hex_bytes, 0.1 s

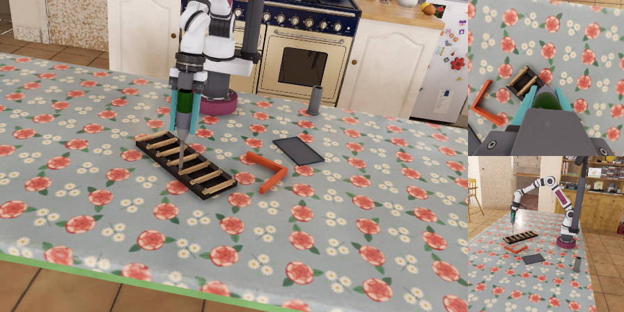R -65 484 916, -3 97 -22, -99 0 13, 37. Camera 644, 6 51 86, 99 -12 0

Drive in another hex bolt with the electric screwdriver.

800800800800800800FEC
